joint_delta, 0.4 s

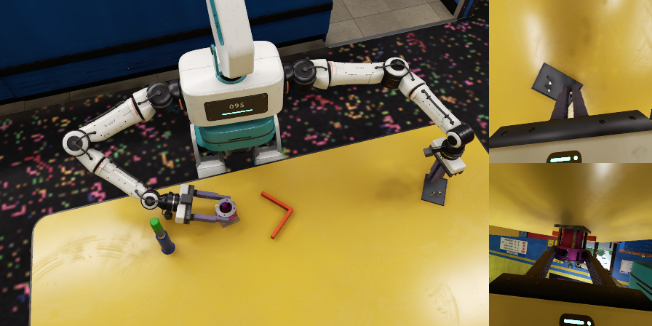R joints 64 73 -103 119 1 27 -127, 367 -89 62, 21 95 -23, -98 21 0, 72. L joints 68 86 -73 66 90 -85 79, 364 670 26, -1 0 -100, -99 -16 1, 10. Torso joints 258. Base. Camera 1045 -69 1379, -54 5 -84, 16 99 -5

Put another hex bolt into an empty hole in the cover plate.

R500499500500500500500493 L520521531562529444537490 B500500500
